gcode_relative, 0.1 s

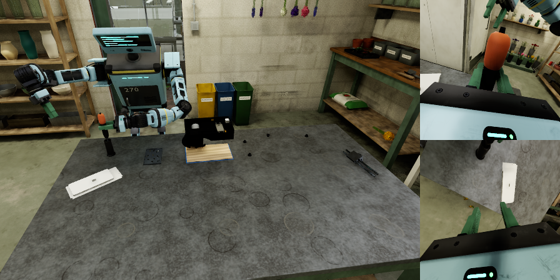R 645 -334 1050, 20 35 -91, 65 65 39, 45. L 595 -143 947, 18 -98 0, -98 -18 0, 29. Base. Camera 1802 300 1593, -84 10 -54, 12 99 0

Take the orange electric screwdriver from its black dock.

T2 G91 G1 X-0.4 Y0.9 Z17.1 A0.0 B0.0 C0.0 S0.2
